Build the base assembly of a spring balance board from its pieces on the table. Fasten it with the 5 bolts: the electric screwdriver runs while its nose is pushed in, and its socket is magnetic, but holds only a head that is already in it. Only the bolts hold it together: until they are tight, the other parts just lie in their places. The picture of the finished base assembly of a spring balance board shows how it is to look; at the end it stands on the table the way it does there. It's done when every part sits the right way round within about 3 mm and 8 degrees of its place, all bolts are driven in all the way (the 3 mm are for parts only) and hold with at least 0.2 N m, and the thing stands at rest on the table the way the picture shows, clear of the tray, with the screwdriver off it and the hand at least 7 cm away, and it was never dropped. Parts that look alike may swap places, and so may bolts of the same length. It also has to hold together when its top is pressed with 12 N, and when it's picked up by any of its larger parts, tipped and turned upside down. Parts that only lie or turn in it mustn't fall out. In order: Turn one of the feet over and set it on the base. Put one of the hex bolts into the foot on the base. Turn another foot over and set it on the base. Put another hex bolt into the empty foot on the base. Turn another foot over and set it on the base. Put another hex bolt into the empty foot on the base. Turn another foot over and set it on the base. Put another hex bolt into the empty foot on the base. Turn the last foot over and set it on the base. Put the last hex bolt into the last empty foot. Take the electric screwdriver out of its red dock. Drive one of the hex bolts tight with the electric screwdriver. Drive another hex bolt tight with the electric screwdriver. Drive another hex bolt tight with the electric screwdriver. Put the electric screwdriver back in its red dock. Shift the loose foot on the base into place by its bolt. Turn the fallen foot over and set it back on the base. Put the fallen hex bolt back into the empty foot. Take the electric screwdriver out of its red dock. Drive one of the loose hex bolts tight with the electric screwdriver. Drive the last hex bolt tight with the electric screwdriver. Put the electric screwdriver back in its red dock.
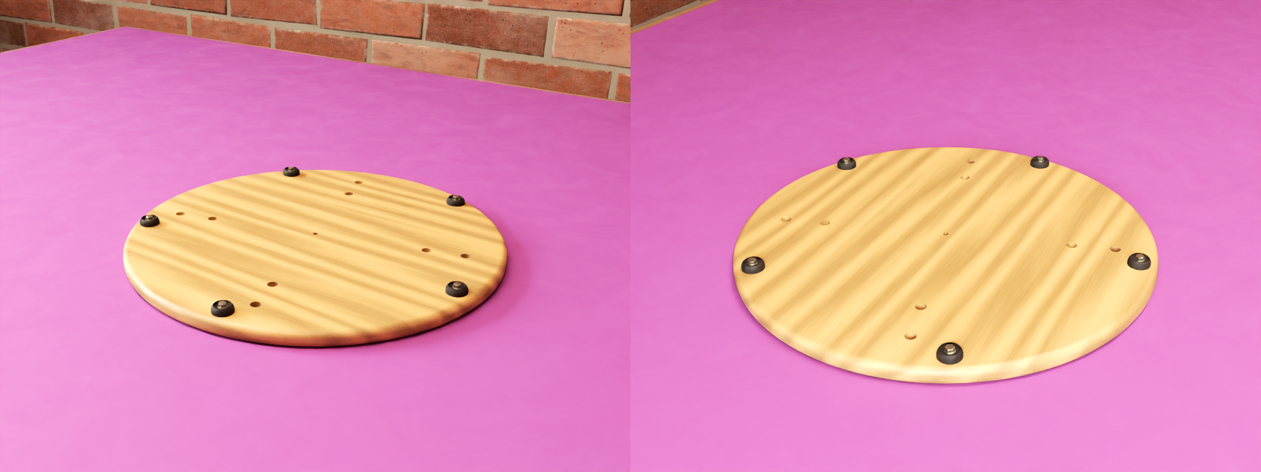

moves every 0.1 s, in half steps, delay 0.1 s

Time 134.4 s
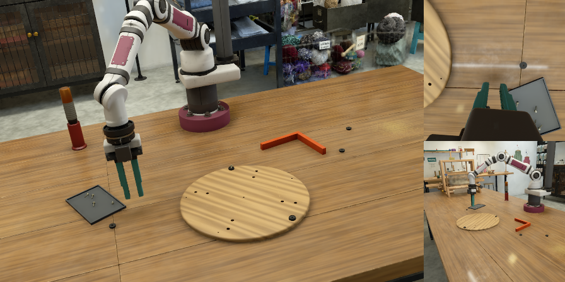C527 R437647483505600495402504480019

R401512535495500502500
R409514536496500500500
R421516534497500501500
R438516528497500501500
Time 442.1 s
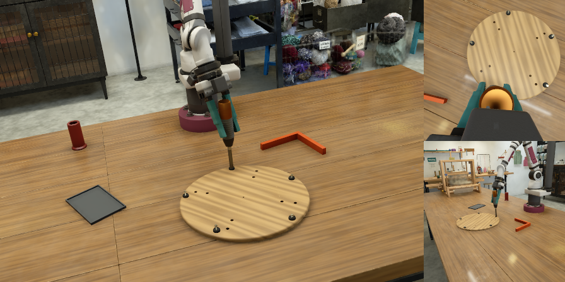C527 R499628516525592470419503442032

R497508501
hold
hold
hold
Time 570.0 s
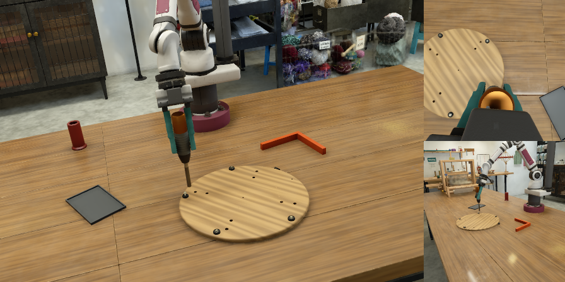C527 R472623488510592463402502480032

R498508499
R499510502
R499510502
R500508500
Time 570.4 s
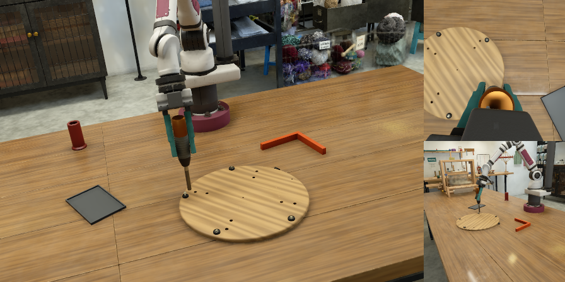C527 R472626488510592463402502480032

R499508497
R499508497
R498508499
R499506502
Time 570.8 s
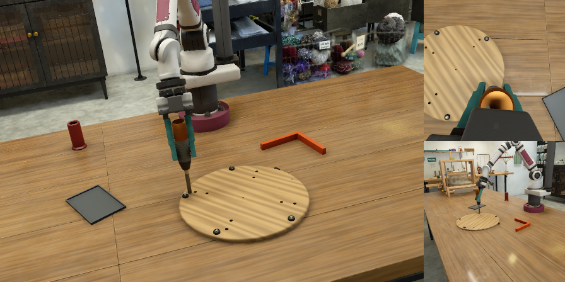C527 R472628488510592463402502480032

hold
R502502501
hold
R500502500
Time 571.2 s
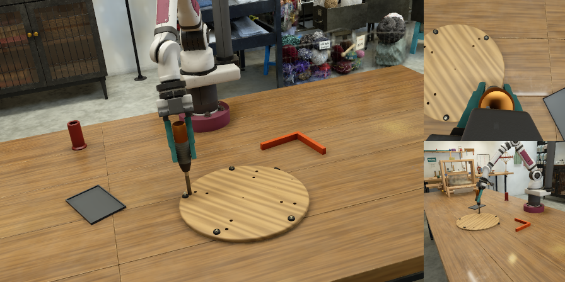C527 R472629488510592463402502480032

R500498500
hold
hold
hold
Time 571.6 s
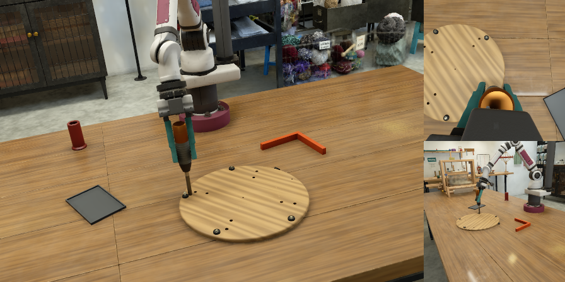C527 R472629488510592463402502480032

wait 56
R499496502498500499500
R499492502496500499500
R499486502
R498482499502500501500
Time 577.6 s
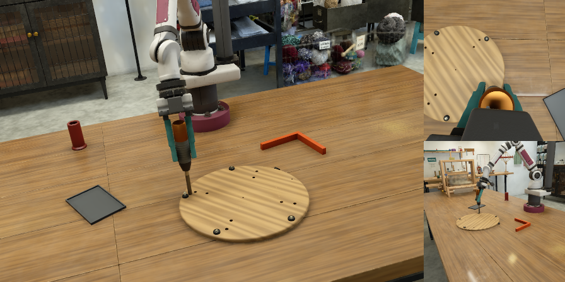C527 R472628488510592461402503480032

R498482493506500502500
R498482489508500501500
R497486486510500502500
R494492483511500504500
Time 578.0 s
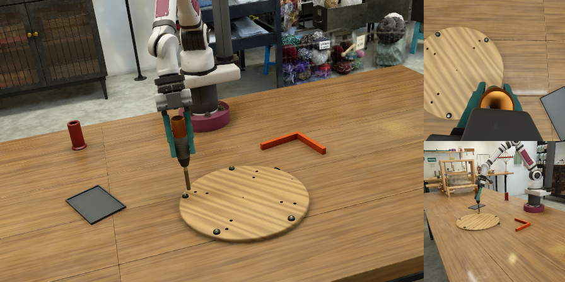C527 R471624487510593466402503480032

R495498481513500505500
R496502483511500504500
R496502488507500503500
R497502492504500501500
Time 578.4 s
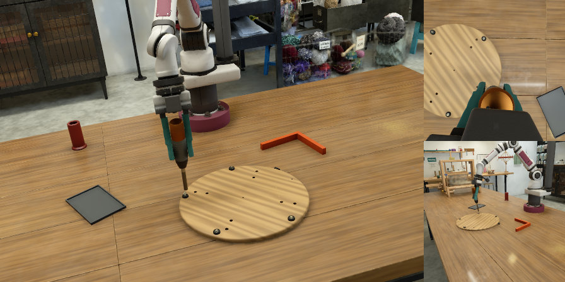C527 R470625483507596474402502480032

R498502495
R501502498502500501500
hold
R500498500
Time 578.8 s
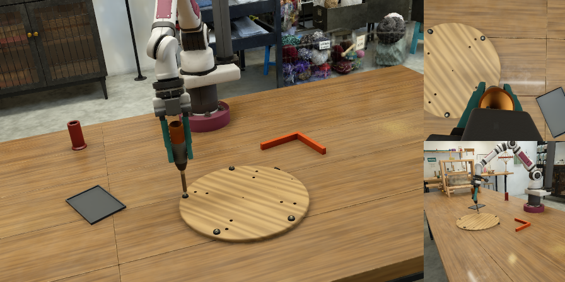C527 R470625482506597476402502480032

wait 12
R500500500
R500502500
R500502500
R500502500
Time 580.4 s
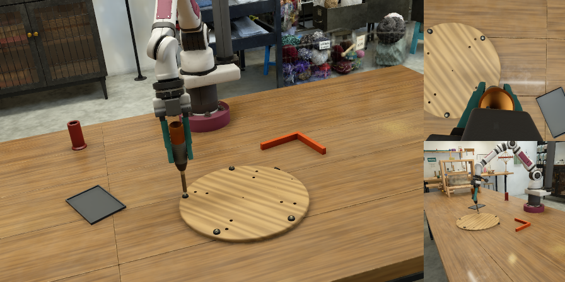C527 R470626482506597476402501480032

R500502500
R500502500
R500502500
R499502502
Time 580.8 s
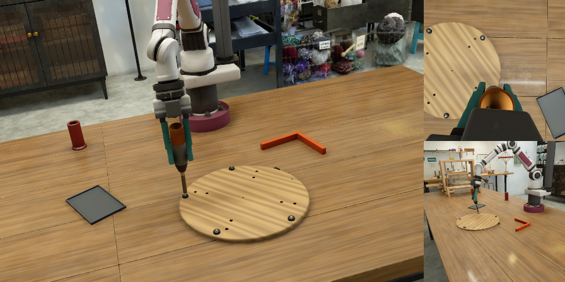C527 R470626482506597476402501480032

hold
R500502500
hold
hold
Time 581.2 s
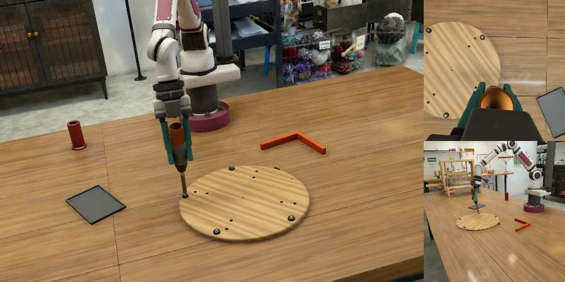C527 R470626482506597476402501480032

hold
hold
hold
hold
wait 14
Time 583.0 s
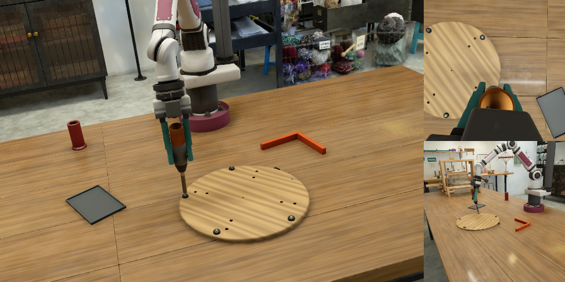C527 R470626482506597476402501480032

hold
hold
hold
hold
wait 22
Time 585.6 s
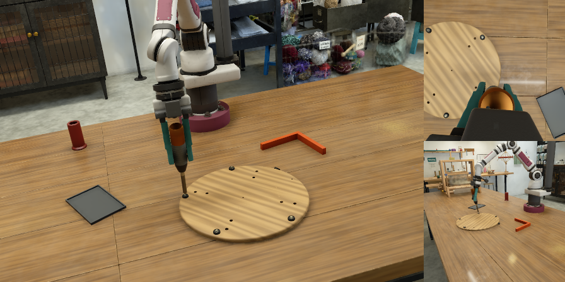C527 R470626482506597476402501480032

hold
hold
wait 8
R500500500
hold
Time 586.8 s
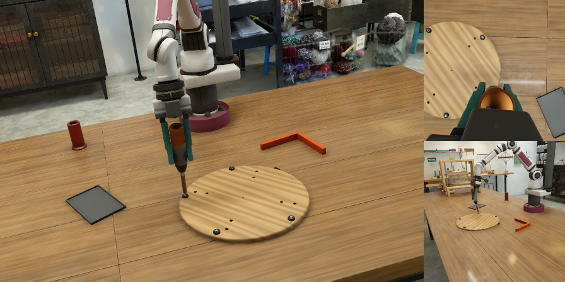C527 R470626482506597476402501480032

R501498498
hold
R500496500
R500494500
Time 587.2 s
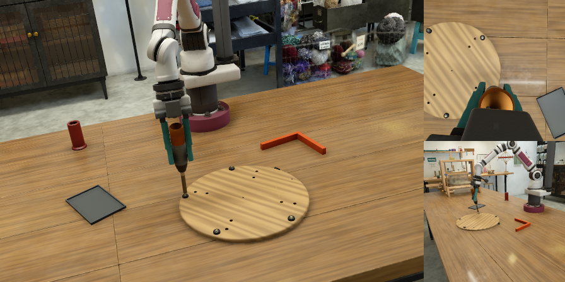C527 R470626482506597476402501480032

R501492498
R501492496
R501490496
R501488496
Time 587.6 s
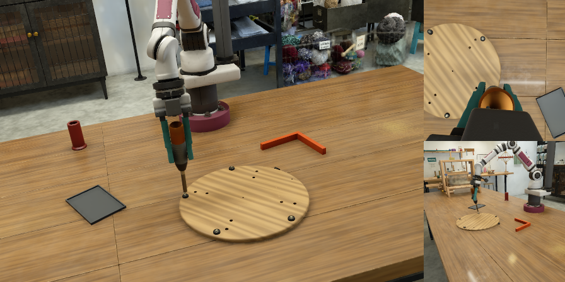C527 R470625481506597476402502480032

R501488496
R501492496
R499494497
hold
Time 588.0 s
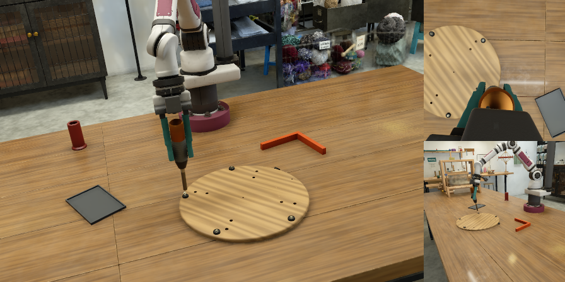C527 R471623481506597476402502480032

R500496500
hold
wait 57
R499500502502502501500
R499502504
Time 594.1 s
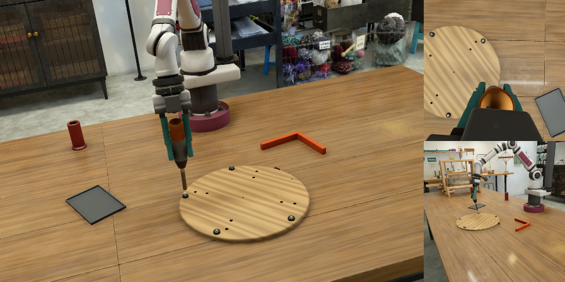C527 R470623481506597476402501480032

R499504504
R496506505
R496506505
R499504504
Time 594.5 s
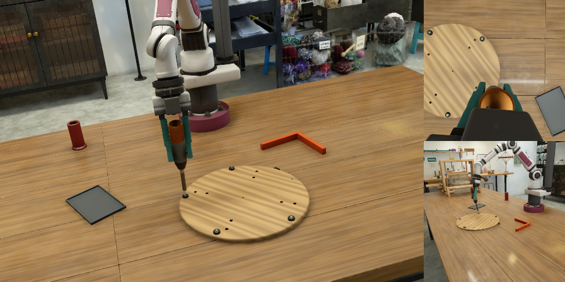C527 R470624482506597477402501481032

R499504504
hold
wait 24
R501500498
hold
